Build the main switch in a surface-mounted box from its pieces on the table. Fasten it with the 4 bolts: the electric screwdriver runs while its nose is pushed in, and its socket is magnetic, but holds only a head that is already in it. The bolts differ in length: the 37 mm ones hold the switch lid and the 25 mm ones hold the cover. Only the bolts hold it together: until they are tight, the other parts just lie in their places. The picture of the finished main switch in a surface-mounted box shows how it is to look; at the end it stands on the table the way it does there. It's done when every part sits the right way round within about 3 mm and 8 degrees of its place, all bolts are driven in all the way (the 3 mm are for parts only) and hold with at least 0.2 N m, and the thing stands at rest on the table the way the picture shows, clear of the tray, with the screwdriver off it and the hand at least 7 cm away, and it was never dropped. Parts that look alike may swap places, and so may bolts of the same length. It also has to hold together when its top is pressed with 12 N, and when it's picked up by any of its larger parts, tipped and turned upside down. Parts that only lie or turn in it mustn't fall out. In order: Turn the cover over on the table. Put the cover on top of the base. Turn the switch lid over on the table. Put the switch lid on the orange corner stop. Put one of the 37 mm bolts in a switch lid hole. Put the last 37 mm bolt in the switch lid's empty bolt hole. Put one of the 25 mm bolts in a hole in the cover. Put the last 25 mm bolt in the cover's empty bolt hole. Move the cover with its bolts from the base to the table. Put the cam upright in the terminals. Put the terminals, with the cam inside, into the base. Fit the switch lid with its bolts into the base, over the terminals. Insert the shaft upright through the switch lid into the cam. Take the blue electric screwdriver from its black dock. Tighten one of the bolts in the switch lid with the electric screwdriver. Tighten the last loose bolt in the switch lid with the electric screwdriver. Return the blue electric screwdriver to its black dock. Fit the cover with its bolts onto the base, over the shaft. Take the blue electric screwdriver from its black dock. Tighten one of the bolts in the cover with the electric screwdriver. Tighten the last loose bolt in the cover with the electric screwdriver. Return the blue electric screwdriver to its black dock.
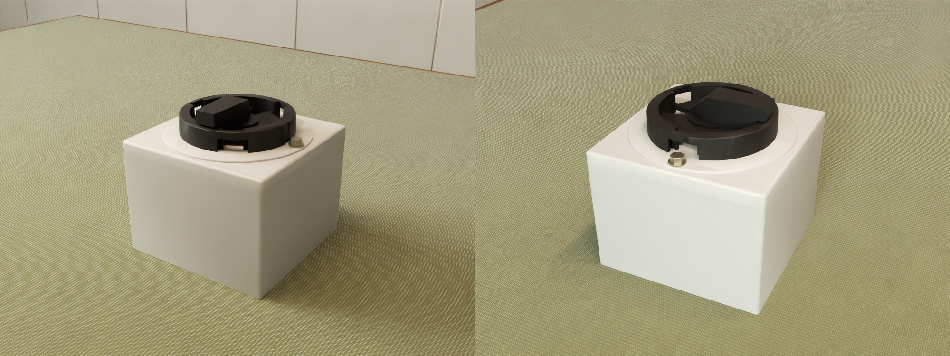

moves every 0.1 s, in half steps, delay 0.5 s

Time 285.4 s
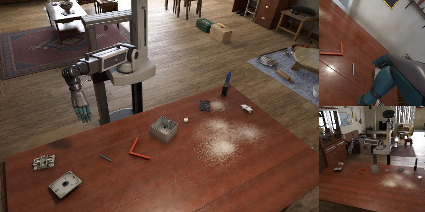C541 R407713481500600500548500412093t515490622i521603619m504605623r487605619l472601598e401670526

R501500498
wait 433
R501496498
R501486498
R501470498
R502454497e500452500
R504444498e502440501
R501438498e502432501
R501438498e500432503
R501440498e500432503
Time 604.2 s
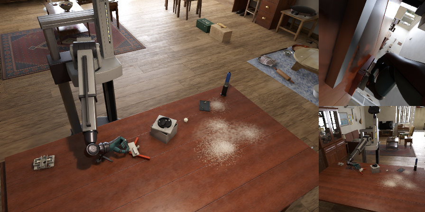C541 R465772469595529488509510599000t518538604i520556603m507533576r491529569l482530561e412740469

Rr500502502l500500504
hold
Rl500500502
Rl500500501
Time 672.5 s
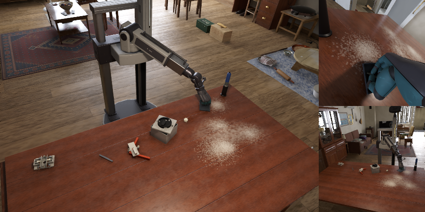C541 R596783592500599517568512428000t518540603i520554602m506534583r492530575l483531567e553722611

hold
hold
hold
hold
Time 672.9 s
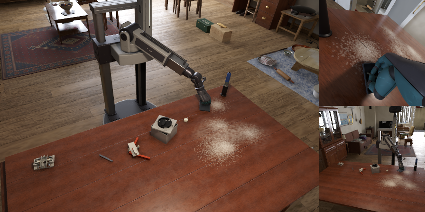C541 R596783592501599517568512428000t518540603i520553602m506533578r492529571l483531563e553722611

hold
hold
hold
Rt501504498
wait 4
R498496499m500500499r500500497l500500499
R498490499m500500498
R501486498m500499497r500500497l501500498
R501476498r500500497
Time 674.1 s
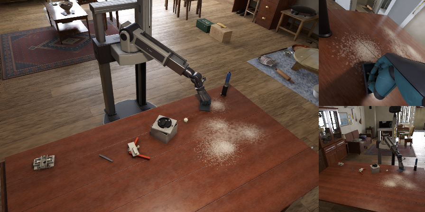C541 R596783592500599517568512428000t518540603i520553602m506533577r492529570l483531562e553722611

R500464497
R498462499
R498468499
R498482499r499500499l500500501
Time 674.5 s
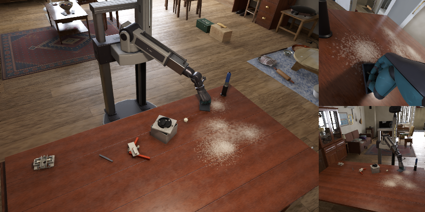C541 R597781592500599517568512428000t518541603i520554603m506533575r492529568l483531560e553720611

R500492497
Rt500503498m500500501
hold
Rl501500501
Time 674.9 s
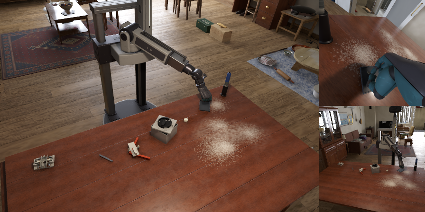C541 R596774592501599517568512428000t518541603i520554603m506533574r492529567l483531560e553714612

hold
hold
hold
hold
hold
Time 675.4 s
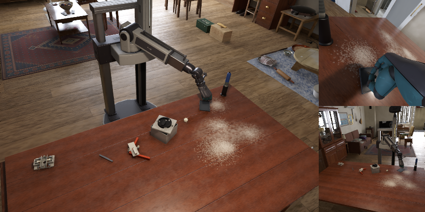C541 R596773592500599517568512428000t518541603i520554603m506532575r492529567l483531560e553713611

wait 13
Rt500502499
B505495500
B516486500
B529477500
B537470500
B539467500
B538468500
B530475500
B518486500
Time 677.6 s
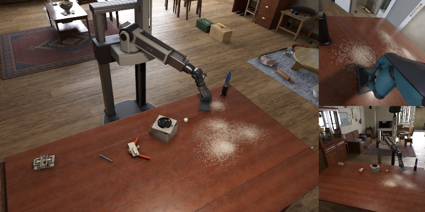C541 R595773584501599517568512428000t518541603i520554603m506532575r492529567l483531560e551713603

hold
R501498506500500500500
hold
hold
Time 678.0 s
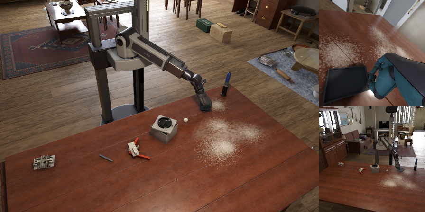C541 R591773566501598517568512428000t518541603i520554603m506532575r492529567l483531560e548713584

hold
hold
hold
hold
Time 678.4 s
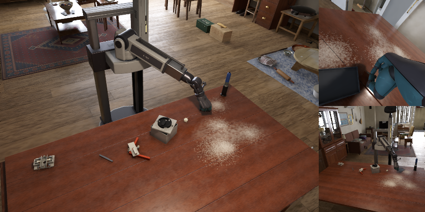C541 R591773563500598517568512428000t518541603i520554603m506532575r492529567l483531560e548713582

hold
hold
hold
hold
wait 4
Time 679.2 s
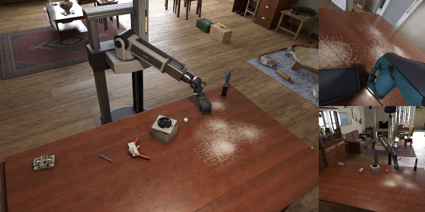C541 R591773563501598517568512428000t518541603i520554603m506532575r492529567l483531560e548713582

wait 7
R497498498506506499500
R495498496511512495500
R492498497515518493500
R491498496517520493500
R491496496519522494500
R492496497519522494500
R492498497516522495500
R491498496516520495500
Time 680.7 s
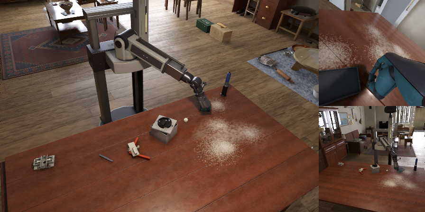C541 R590773563505597524563516424000t518541603i520554603m506532575r492529567l483531560e546713581

R490496497519520494500
R490496497519520494500
R491496496518522496500
R491496496518522496500
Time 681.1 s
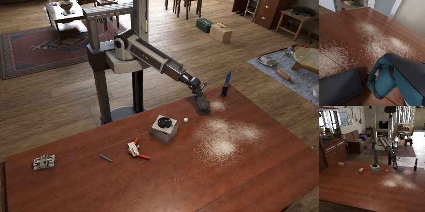C541 R589772563512593534552523418000t518541603i520554603m506532575r492529567l483531560e544713578

R491496496517520493500
R491496496517520493500
R491496496518520496500
R492496497518522496500
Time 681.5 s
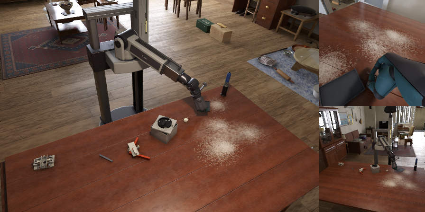C541 R587771563523587544539533414000t518541603i520554603m506532575r492529567l483531560e541713576

R492496497518522496500
R492496497519520494500
R491496496521520495500
R492496494520520497500
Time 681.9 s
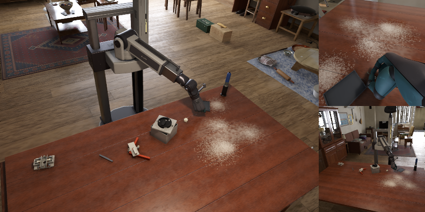C541 R586770563533581549529541414000t518541603i520554603m506532575r492529567l483531560e538713574

R492496494520520497500
R492494497518520496500
R492494497518520496500
R491494496521520495500
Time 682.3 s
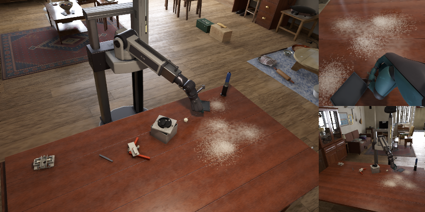C541 R585769563544572554517552416000t518541603i520554603m506532575r492529567l483531560e535713572

R491496496521520495500
R491496496520520497500
R492494497520520497500
R492494494520520497500
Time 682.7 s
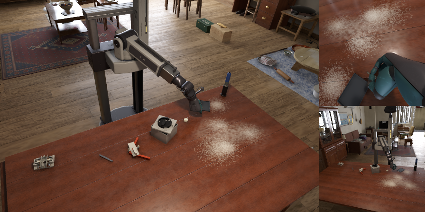C541 R584768562554563556507563423000t518541603i520554603m506532575r492529567l483531560e532713570

R492494494520520497500
R491494496521520495500
R491494496521520495500
R491494496520520497500
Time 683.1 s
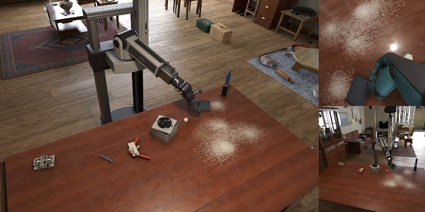C541 R583766562565552556497575434000t518541603i520554603m506532575r492529567l483531560e529713569

R492494494520518497500t501502499
R492492494521518498500
R492492494521518498500
R494492495522520496500
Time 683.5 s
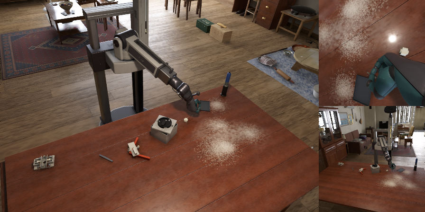C541 R581765561574542552490584446000t518541603i520554603m506532575r492529567l483531560e526714567

R494494495522520496500
R491494496520518497500
R491492496520518497500
R492492497522518496500
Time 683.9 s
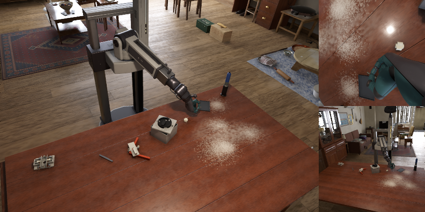C541 R580763560581535548485590459000t519541603i520554603m506532575r492529567l483531560e523714566

R494492495522518496500
R492492494522516496500
R492492494522516496500
R492492494521516498500
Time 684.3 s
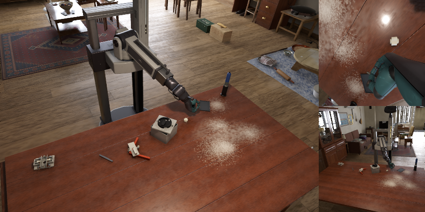C541 R579761559589525539483596478000t519541603i520554603m506532575r492529567l483531560e520714565

R491492496521518498500
R491492496524518498500
R494492495524516498500
R494492495522516496500t500502499
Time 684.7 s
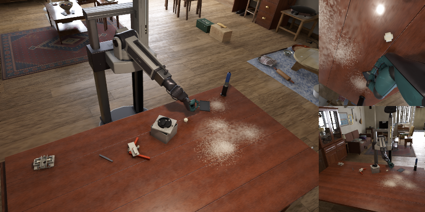C541 R578759558594517531483599496000t519541603i520554603m506532575r492529567l483531560e517715564

R492492494522516496500
R492490494524516498500
R492490494524514498500
R492490494522514496500
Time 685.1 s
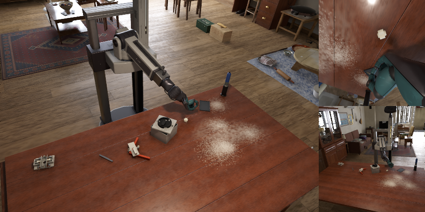C541 R576757557597511521485598515000t519541603i520554603m506532575r492529567l483531560e515715563

R492492494522516496500
R492490494522514496500
R492490494524514498500
R492490494524514498500
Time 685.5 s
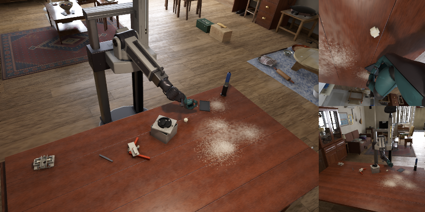C541 R575755556599507511490594532000t519541603i520554603m506532575r492529567l483531560e512715562

R492492494522514496500
R492492494520512497500
R495494496511506498500
hold
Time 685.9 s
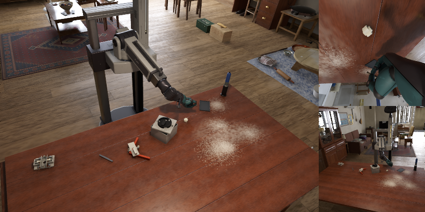C541 R573753555600504502495589546000t519541603i520554603m506532575r492529567l483531560e509716562

hold
hold
hold
R500500497503500500500
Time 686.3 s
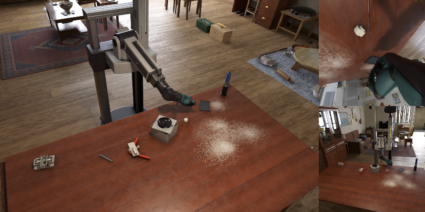C541 R572752554600503493502581559000t519541603i520554603m506532575r492529567l483531560e507716562

R496498495508504499500
R494494495517510497500
R492490494522512496500
R492490494522512496500
R493490493521510498500
R493490493521510498500
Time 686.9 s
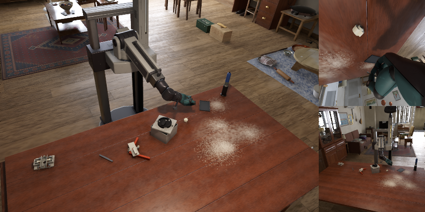C541 R572751554600503493502579561000t519541603i520554603m506532575r492529567l483531560e507716561

R492490494522510496500
R494492495521510495500
R492492494521510495500
R492490494521510495500
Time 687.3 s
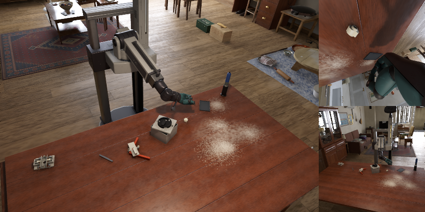C541 R570749553599503484510568573000t519541603i520554603m506532575r492529567l483531560e504717561

R492490494520508497500
R490490493520508497500
R484492491520508497500
R479492488518508496500
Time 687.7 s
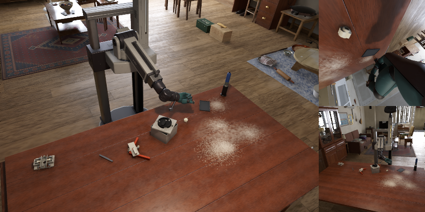C541 R569748552598503478516557580000t519541603i520554603m506532575r492529567l483531560e502717561

R475494484514506498500
R468496482511504498500
R462498480
R461500479
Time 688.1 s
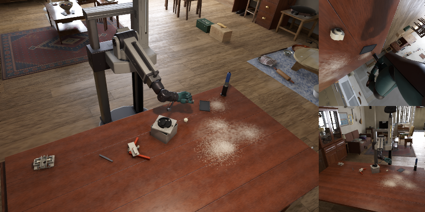C541 R567746550596505472523543587000t519541603i520554603m506532575r492529567l483531560e499718560

R461500479
R462500480
R462500480
R464500481
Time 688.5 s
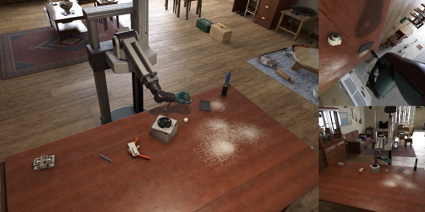C541 R560745547595506469527535590000t519541603i520554603m506532575r492529567l483531560e494718558

R466500483
R467500481
R467500481
R468500482
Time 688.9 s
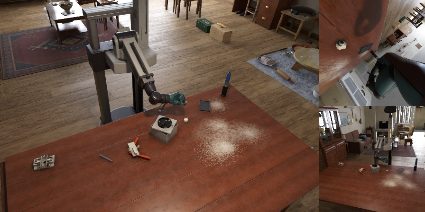C541 R553745544595506469527536590000t519541603i520554603m506532575r492529567l483531560e487718555

R470500483
R470500483
R470500483t499502499
R470500483
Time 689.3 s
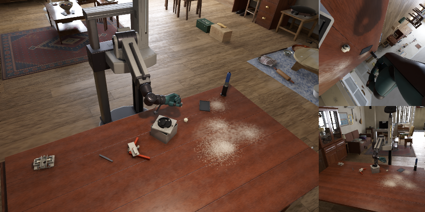C541 R546745540595506469527536590000t519541603i520554603m506532575r492529567l483531560e481718552

R472500484
R472502484t500502499
R472500484
R472500484
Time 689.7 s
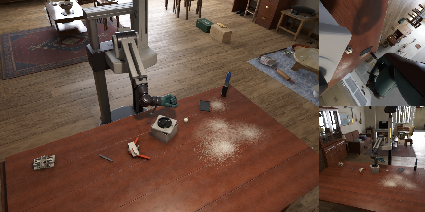C541 R538744537595506469527536590000t518541603i520554603m506532575r492529567l483531560e476718550

R473500486
R475502484
R475502484
R475500484
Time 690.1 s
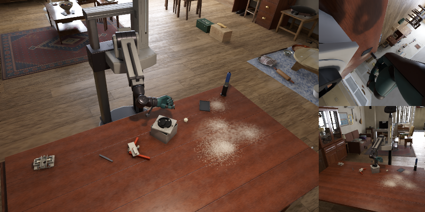C541 R533745534595506469527536590000t518541603i520554603m506532575r492529567l483531560e471718547

R473500483
R473500486
R473500486
R475500487
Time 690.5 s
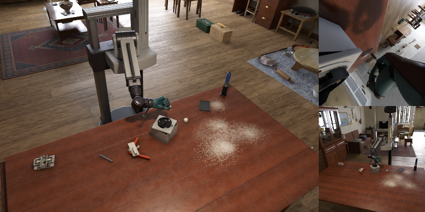C541 R527745531595506469527536590000t518541603i520554603m506532575r492529567l483531560e467718545

R475502487
R473502486
R476500485
R476498485
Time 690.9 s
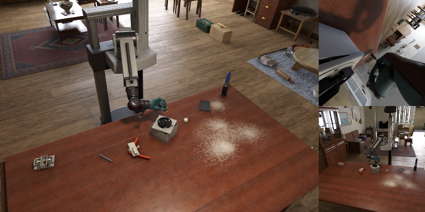C541 R521745528595506469527536590000t518541603i520554603m506532575r492529567l483531560e462718542

R476500485
R475500487
R475500487
R477502488
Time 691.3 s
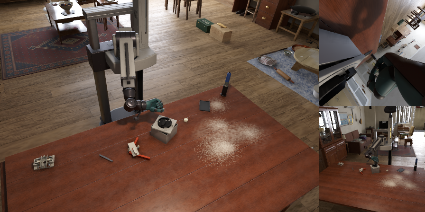C541 R515745525595506469527536590000t518541603i520554603m506532575r492529567l483531560e458719540

R476502485t501502499
R476500485
R478500486
R477500488
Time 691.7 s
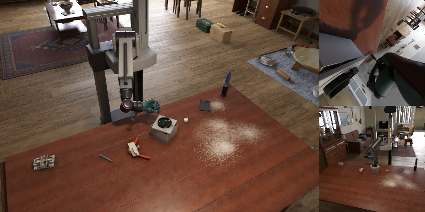C541 R510744523595506469527536590000t518541603i520554603m506532575r492529567l483531560e454719537

R477500488
R478500486
R479500488
R484500491
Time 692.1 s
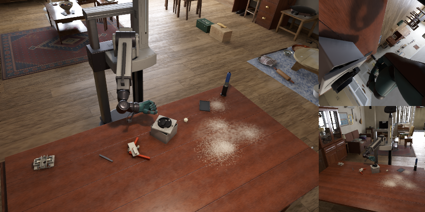C541 R505745520595506469527536590000t518541604i520554603m506532575r492529567l483531560e450719535

R492500494
hold
hold
hold
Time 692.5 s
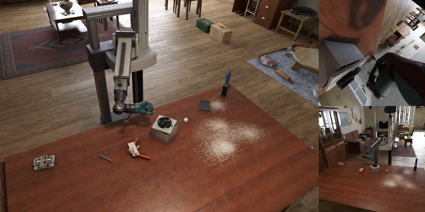C541 R500744518595506469527536590000t518541604i520554603m506532575r492529567l483531560e446719533

hold
hold
hold
hold
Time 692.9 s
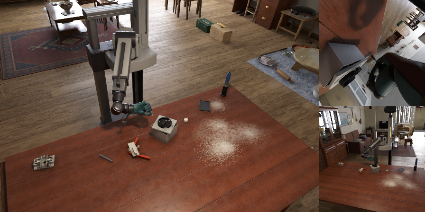C541 R499744517595506469527536590000t518541604i520554603m506532575r492529567l483531560e445719532

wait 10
R504502498
R512508494
R524514490499500502500
R534518487498500503500t500502499
R534520487
R527522490499500502500
R516522492
R506518495
R501512498
